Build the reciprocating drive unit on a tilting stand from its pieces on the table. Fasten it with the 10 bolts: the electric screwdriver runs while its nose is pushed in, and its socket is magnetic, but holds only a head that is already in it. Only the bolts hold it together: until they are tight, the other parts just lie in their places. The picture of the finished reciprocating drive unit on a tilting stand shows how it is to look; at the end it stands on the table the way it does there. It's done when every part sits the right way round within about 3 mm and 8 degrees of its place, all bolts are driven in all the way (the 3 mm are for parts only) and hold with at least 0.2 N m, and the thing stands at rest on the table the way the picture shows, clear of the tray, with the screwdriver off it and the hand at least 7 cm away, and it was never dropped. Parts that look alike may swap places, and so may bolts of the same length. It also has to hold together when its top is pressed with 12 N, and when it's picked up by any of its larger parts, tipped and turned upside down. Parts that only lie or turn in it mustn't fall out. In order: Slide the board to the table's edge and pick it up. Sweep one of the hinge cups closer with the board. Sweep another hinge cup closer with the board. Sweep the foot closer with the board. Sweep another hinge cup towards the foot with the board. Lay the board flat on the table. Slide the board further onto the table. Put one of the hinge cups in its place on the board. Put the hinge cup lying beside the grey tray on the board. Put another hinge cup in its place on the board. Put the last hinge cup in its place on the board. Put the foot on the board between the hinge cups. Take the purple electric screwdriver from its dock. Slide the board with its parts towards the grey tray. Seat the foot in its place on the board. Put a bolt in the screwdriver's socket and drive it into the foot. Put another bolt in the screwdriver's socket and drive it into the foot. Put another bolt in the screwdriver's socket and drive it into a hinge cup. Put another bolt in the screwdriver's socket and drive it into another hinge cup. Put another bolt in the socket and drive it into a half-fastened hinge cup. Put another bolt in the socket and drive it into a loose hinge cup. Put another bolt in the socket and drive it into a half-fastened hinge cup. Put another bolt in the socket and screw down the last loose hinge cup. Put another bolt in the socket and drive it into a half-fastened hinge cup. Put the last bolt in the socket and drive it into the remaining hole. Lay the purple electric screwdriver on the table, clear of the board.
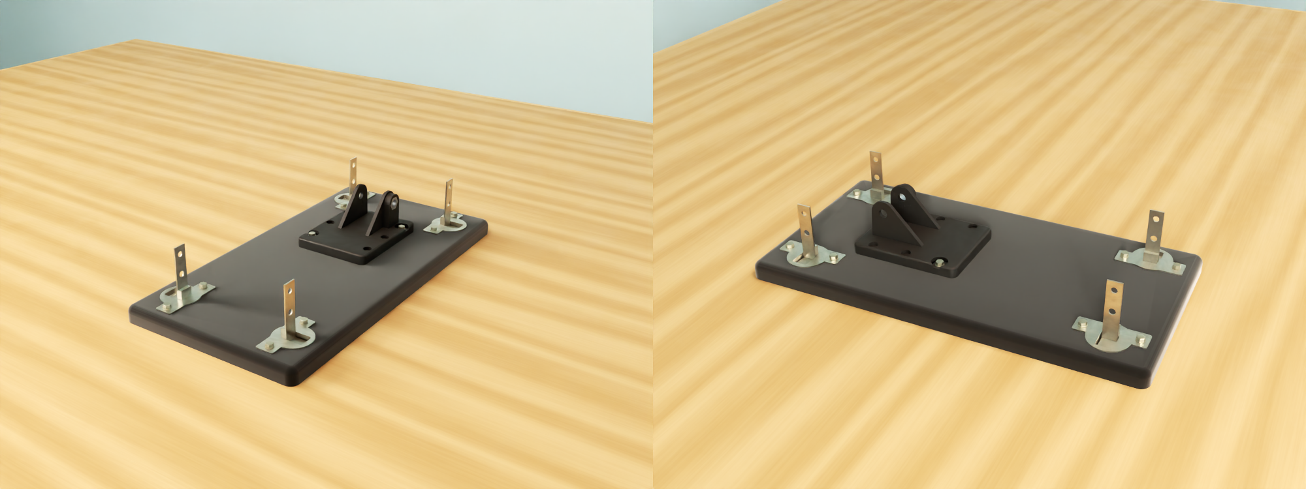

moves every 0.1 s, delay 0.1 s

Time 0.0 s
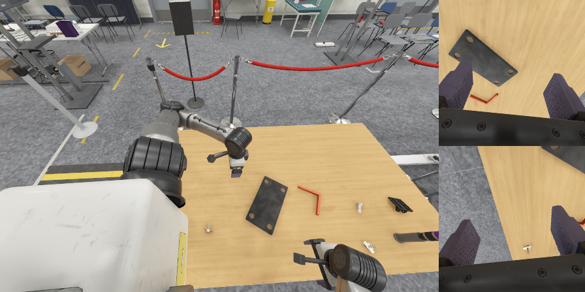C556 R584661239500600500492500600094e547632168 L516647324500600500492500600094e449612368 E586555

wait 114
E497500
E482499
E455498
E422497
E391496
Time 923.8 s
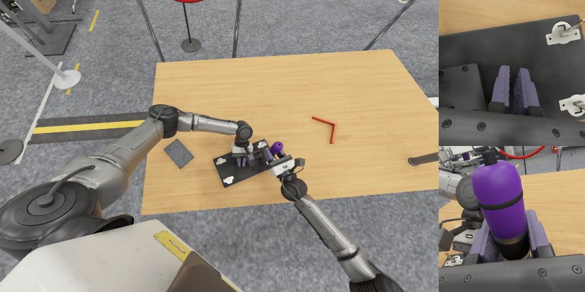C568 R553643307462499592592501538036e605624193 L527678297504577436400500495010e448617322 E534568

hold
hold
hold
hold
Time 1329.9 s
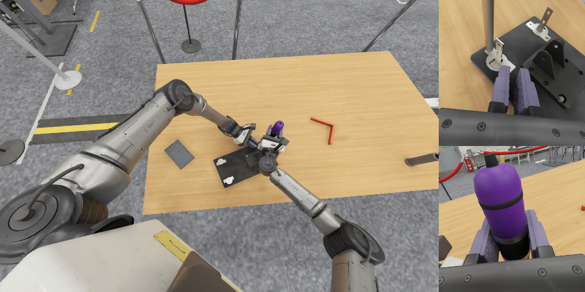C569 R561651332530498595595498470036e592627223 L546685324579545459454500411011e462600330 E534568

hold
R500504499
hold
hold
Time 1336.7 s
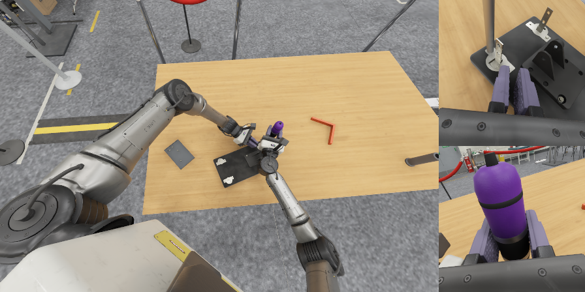C569 R561652332530498595595498470036e578646212 L546685324579545459455500411011e462600330 E534568

hold
hold
hold
hold
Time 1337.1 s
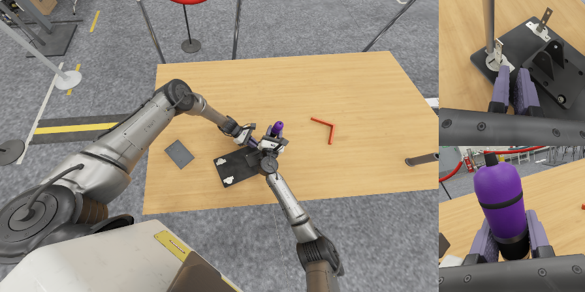C569 R561652332530498595595498470036e578646212 L546685324579545459455500411011e462600330 E534568

hold
R500504500
hold
R500504499
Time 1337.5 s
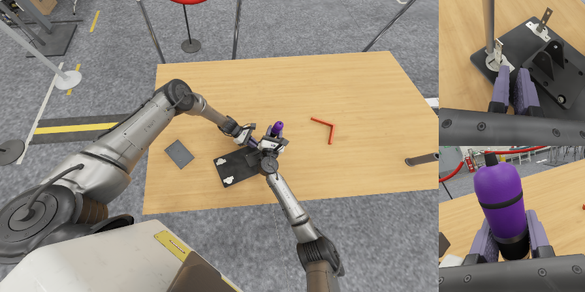C569 R561652332530498595595499470036e578646212 L546685324579545459455500411011e462600330 E534568

hold
R500505499
hold
hold
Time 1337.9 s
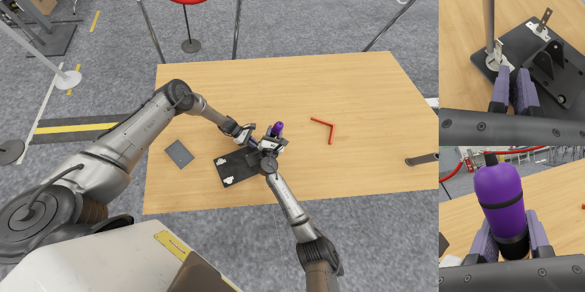C569 R561652332530498595595499470036e577646212 L546685324579545459455500411011e462600330 E534568

hold
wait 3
Re491506496
hold
hold
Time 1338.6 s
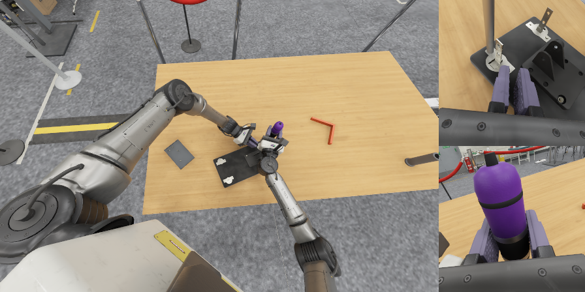C569 R561653332530497595595499470036e575647211 L546685324579545459454500411011e462600330 E534568

R500504500
hold
hold
hold
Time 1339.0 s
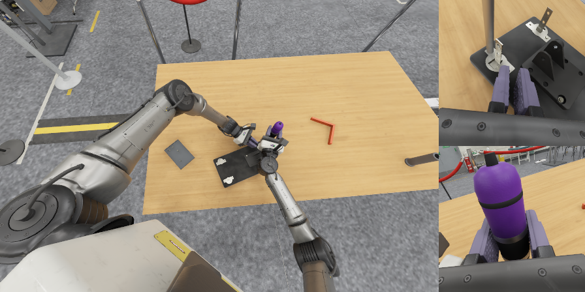C569 R561653332530498595595499470036e575647211 L546685325579545459455500411011e462600330 E534568

hold
hold
hold
hold
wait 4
